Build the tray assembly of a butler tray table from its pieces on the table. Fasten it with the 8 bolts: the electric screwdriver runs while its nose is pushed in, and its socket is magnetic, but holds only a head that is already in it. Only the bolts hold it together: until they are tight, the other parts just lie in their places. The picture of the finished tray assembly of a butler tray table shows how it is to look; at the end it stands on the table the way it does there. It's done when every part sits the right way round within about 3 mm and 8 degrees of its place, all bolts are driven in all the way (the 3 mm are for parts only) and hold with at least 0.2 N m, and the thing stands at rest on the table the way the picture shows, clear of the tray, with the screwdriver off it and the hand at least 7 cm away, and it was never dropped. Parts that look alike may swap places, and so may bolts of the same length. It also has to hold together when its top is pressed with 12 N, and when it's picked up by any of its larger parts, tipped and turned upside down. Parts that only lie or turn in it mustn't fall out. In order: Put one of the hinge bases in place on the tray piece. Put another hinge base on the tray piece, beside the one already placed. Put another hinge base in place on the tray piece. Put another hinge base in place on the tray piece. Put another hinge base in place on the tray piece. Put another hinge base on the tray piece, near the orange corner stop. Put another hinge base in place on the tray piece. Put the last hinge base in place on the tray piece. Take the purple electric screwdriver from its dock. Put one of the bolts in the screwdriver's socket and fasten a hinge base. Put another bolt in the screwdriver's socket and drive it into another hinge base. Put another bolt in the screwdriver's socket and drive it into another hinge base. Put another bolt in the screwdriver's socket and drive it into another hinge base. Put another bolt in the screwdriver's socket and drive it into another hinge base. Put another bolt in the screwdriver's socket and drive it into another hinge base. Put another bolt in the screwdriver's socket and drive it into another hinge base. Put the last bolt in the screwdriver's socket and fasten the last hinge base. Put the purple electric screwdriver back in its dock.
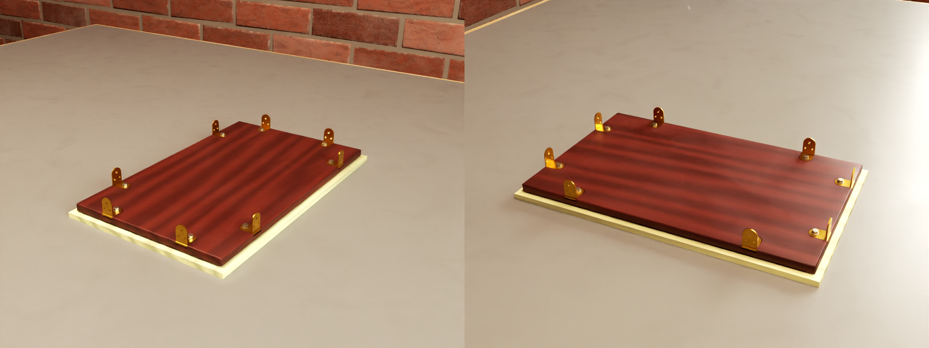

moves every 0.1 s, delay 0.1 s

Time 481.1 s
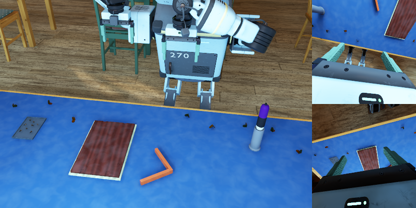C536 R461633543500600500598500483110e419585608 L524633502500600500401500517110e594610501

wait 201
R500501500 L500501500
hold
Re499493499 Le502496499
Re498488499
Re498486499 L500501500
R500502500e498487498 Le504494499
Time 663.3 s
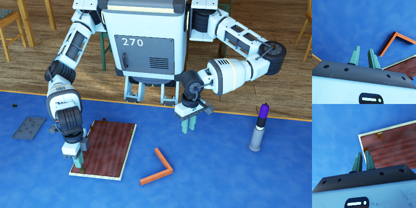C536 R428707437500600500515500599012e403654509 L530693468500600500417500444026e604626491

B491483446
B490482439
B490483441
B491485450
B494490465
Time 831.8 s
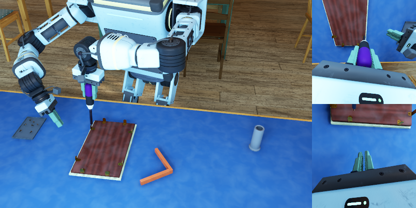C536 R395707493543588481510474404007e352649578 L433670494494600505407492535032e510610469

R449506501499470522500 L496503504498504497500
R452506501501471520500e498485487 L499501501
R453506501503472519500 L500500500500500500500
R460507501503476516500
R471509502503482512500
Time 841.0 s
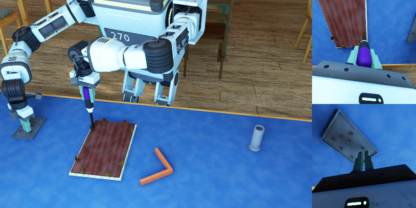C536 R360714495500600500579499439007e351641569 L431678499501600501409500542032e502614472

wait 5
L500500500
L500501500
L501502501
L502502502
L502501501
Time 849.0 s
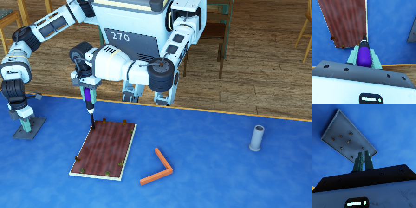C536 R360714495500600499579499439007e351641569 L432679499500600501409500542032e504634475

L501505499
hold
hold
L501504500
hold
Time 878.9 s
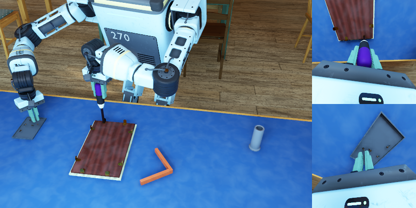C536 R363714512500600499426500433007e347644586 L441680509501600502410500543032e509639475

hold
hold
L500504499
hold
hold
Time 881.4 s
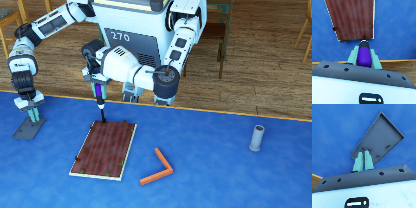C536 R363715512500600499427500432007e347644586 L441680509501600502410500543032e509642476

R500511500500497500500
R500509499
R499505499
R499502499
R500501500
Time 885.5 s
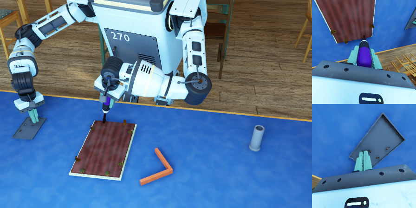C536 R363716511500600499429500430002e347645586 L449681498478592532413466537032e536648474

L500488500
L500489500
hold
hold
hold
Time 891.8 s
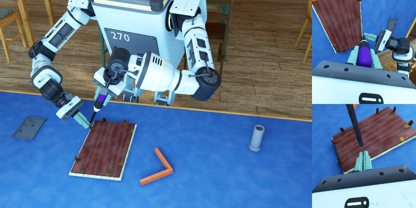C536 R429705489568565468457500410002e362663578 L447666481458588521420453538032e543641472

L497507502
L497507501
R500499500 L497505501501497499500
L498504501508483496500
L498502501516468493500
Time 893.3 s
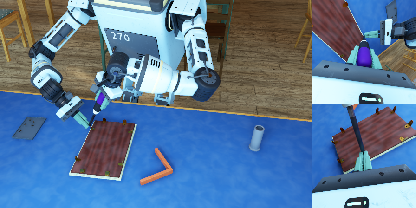C536 R429705489568566468457500410002e361663578 L446670481459589521450459576032e543642472

L499500501501497499500
L499499501515468493500
L500499501522454490500
L500500501523453490500
L500500501522453490500
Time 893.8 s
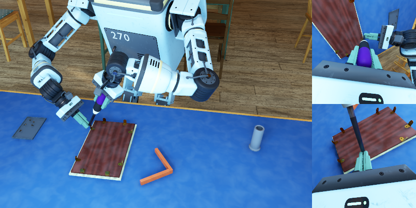C536 R429705489568565468457500410001e361663578 L445670482459589521425454547032e542642472

L499500501521456490500e500503501
L500500500514473494500
L500499500505490498500
L500499500501498500500
hold
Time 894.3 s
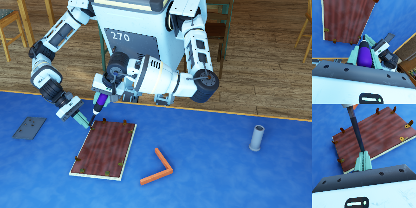C536 R429705489568566468457500410002e361663578 L445670482458588521409459492032e542644473

hold
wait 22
R500500500500500500514
R500500500500500500507
hold
hold
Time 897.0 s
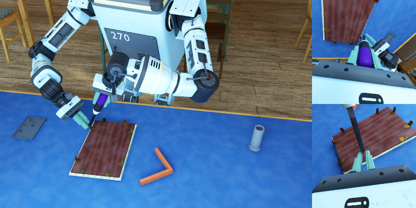C536 R429705489568565468457500410007e361663578 L445670482458588521409459492032e542644473

R498500501 L500498499
R494498503499499500500 L501496497500501500500
R488497505497496502500 L497494491497503498500
R482497507493492506500 L491494483494506495500
R477498508487484512500 L482497474491510491500
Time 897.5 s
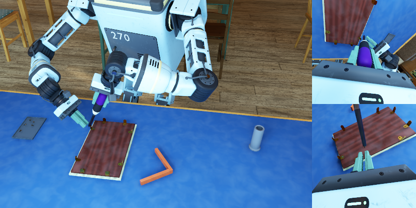C536 R425704491568566468461496408007e360662579 L444668479461590520408461497032e541643472

R474501508482476518500 L474501464489514488500
R473503507480471520500 L470502460488516486500
R473504506479469521500 L470502460488517486500
R473504507480467521500 L472502464490516487500
R473504508480464521500e490485499 L474503469492514488500
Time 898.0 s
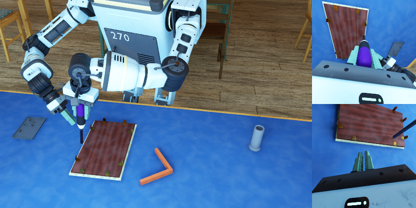C536 R411705495557578474515458410007e355656582 L430669460488599509405486528032e514630470

R471504508481462521500 L479504475493511490500
R470504507483461520500 L488504485495507494500
R472504507484460520500 L496503492497503497500
R473504508485459519500
R473503508487457519500 L500500499
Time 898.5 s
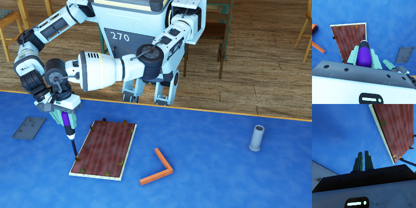C536 R396708499541589482581455463007e350649582 L423672451502600502409501542032e494622477

R472503508489457518500
R471503508491457517500e494487498
R471504507492456516500
R472504507494455515500
R472504508496455514500
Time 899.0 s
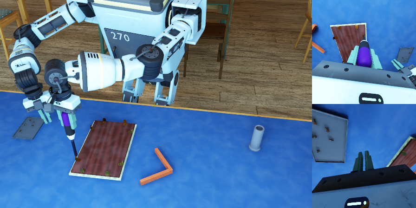C536 R380710503522597490588484544007e347643582 L423672450502600502409501542032e494622477

R471503508497455513500
R471504507499455512500
R474504506501458511500e498490496
R479506505501466509500
R485507504501476506500 L500499500500501500500
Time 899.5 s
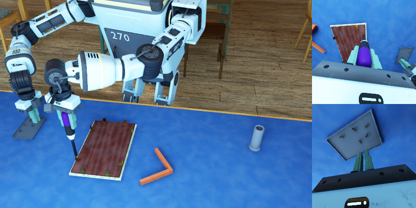C536 R365712507504600499530500595007e346639581 L423672450501600501409501542032e494622477

R492508504501487503500
R497504501500495502500
R499502500
R501501500
hold
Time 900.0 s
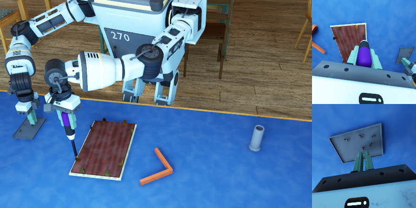C536 R362714508499600500513500599007e346638580 L423672450502600502410501543032e494622478

hold
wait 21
L501500501
L501501502
L501502502
L501502502
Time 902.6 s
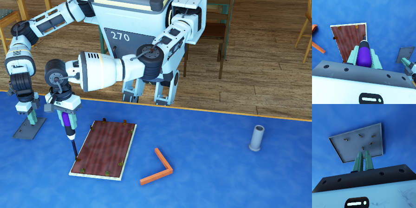C536 R362714508499600500513500599007e346639580 L423672451502600502409501543032e494622477

L502502502
L502503503
L501503503
L501504502
L501504500
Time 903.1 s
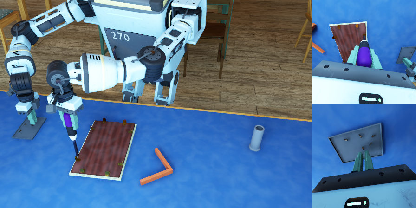C536 R362714508499600500513500599007e346639580 L424674452502600501410501543032e496624477

L501505500
L500504500
L500504500
L500504500
L500504500
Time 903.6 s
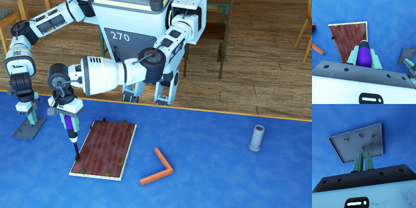C536 R362714508499600500513500599007e346639580 L424677452502600502410501543032e496625477

L500503500
L499503500
L499503500
L500499500
hold
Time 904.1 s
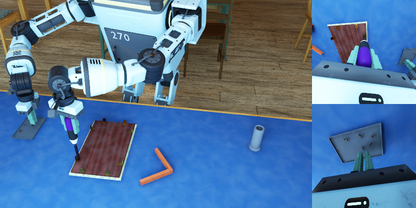C536 R362714508499600500513500599007e346639580 L424678452502600502409501543032e495626477

hold
hold
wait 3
L500500501
hold
L501501500
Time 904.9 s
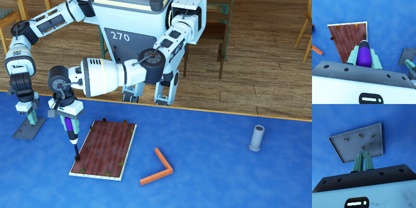C536 R362714508499600500513500599007e346639580 L424678452502600501409501543032e496626477

L503501499
hold
hold
L500500500
hold
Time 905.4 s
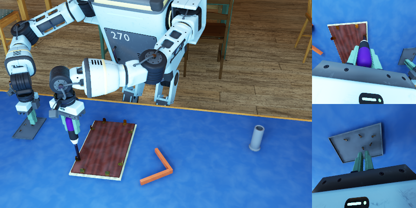C536 R362714508499600500513500599007e346639580 L425679452501600502409500543032e497627477

hold
L500500500
hold
Le498512504
hold
hold
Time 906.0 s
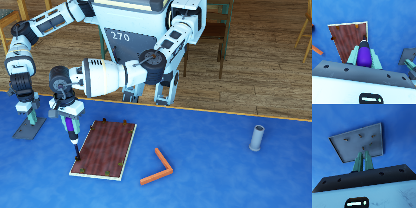C536 R362714508500600500513500599007e346639580 L424679452501600502410500543032e496628478

hold
L500501500
L500503500
L500505500
L500506500
L500506500
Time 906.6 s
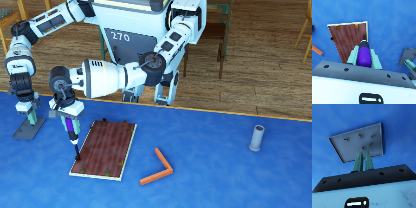C536 R362714508499600500513500599007e346639580 L424679452501600502409501543032e496630478

hold
L500505500
hold
hold
hold
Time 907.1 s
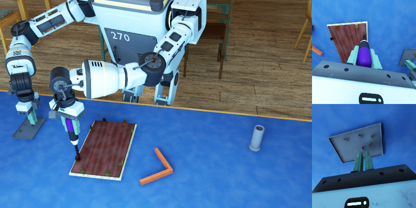C536 R362714508499600500513500599007e346639580 L424680452502600501409501543032e495630478

hold
Le499511505
hold
hold
hold
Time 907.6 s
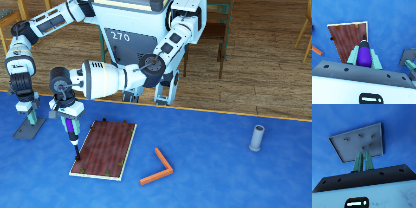C536 R362714508499600500513500599007e346639580 L424680452502600501410501543032e495632479

hold
hold
L501505500
hold
hold
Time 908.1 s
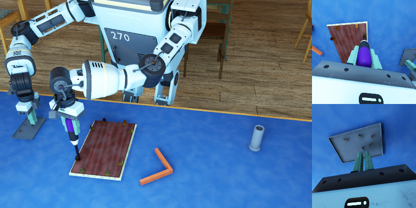C536 R362714508499600500513500599007e346639580 L424680452501600501410501543032e495632479

hold
hold
hold
hold
hold
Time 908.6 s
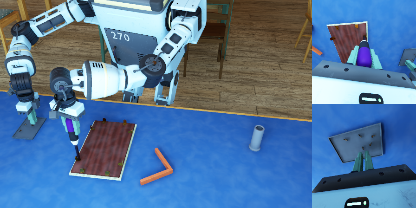C536 R362714508499600500513500599007e346639580 L424680452501600501410501543032e495633479

hold
hold
L500505500
hold
hold
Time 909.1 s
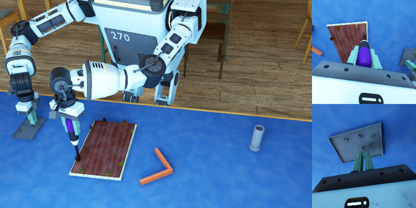C536 R362714508499600500513500599007e346639580 L424680452501600501409501543032e495633479

hold
hold
hold
hold
hold
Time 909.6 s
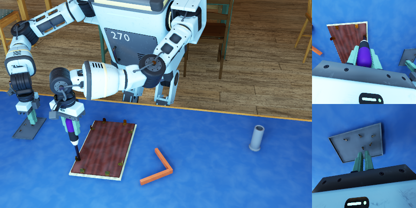C536 R362714508499600500513500599007e346639580 L424680452501600501409501542032e495633479

R500500500500501500500
R499500500500505500500
R497500500500511500503
R495499499500523500500
R493498499500536500500
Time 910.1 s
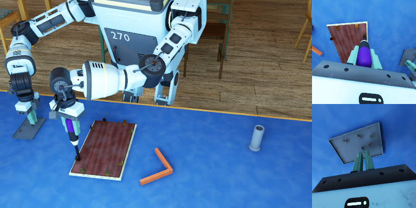C536 R362714508499600500521501598010e346639581 L424680452501600501409501543032e495633479

R491498500500545500500
R490498500500550500500
R490498500500552500500e500501502
R490499501500554500500
R490498500500554500500 L500505500
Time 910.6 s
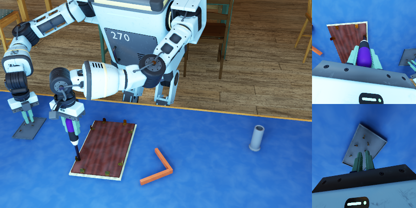C536 R357713508499600500586500550010e346640582 L424680452501600501409501543032e495633479

R490499501500553500500
R490498500500552500500e500501502
R490499501500552500500
R490499500500552500500
R491500500500551500500
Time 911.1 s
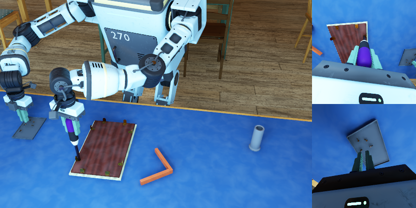C536 R352712508500600500589500455010e346642584 L424680452502600501409501543032e495633479

R493502500500543500500
R494505500500532500500
R496507499500519500500
R499506499500508500500e500500499
R500503499
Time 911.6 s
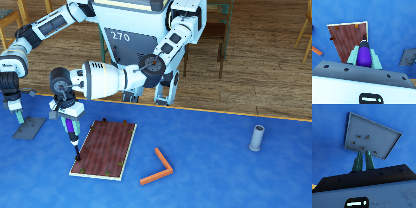C536 R348714509500600500540500408010e348645584 L424680452502600501410501543032e495633479

R499501500
R500501500500500500500
hold
hold
hold
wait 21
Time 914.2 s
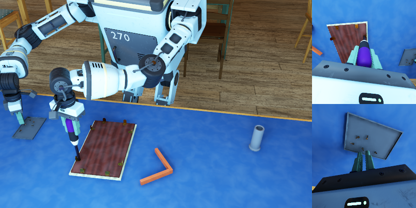C536 R348714509500600500538500408010e347644584 L424680452502600501410501543032e495633479

hold
hold
hold
hold
R501501500
R503503501
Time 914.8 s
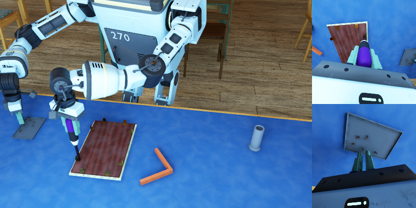C536 R348714509500600500538500408010e347644584 L424680452502600501410501543032e495633479

R506505503
R508507503
R506508503
R504508502
R502506501
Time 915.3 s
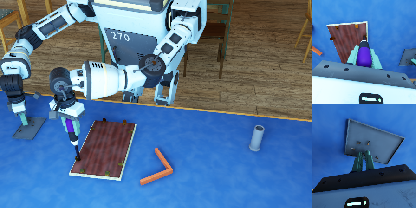C536 R351718510500600500538500408010e348646585 L424680452502600501410501543032e495633479

R501504499
R500502499
hold
R500501500500500500490
hold
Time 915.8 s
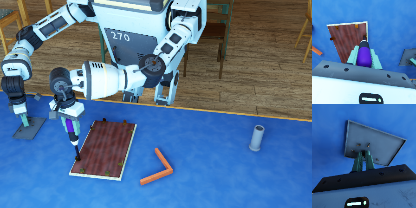C536 R352719510500600500538500408010e348646585 L424680452502600501410501543032e495633479

hold
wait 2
R501500499
R502500497
R505500494
R508500491
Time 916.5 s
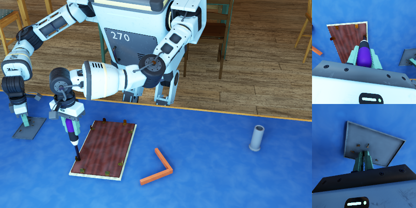C536 R353719509500600500538500408006e348647584 L424680452502600501410501543032e495633479

R507500492
R504501494500500500514
R501502498500500500504
hold
R500499500
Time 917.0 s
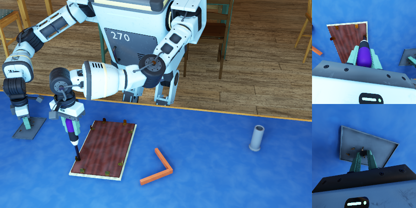C536 R355719507500600500538500408012e350648581 L424680452502600501410501543032e495633479

R500497500
R498495499
R496493498
R494492497
R493492497500500500503
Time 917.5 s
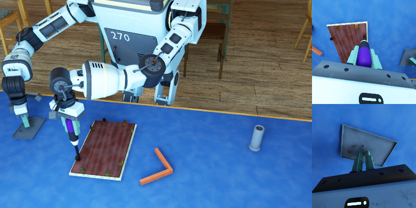C536 R354717506500600500538500408010e349647581 L424680452502600501410501543032e495633479

R493494497
R495497497500500500496
R497499498
hold
hold
